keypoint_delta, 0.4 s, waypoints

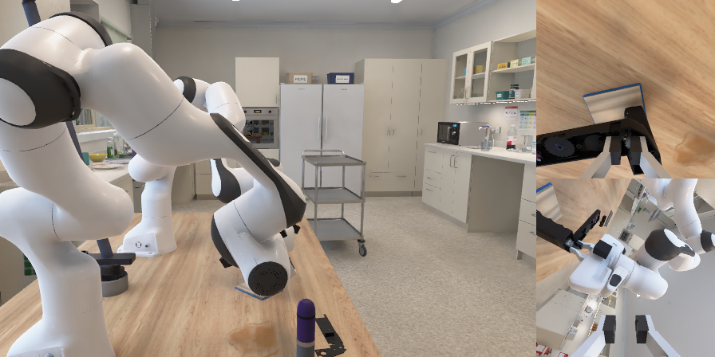R -15 278 901, -5 0 100, -50 -86 -3, 20. L 3 413 1096, 0 100 0, 55 0 -83, 9. Camera 524, 0 16 99, 100 0 0

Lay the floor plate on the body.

R500500500500500500500500500 L500497500504500496498500503
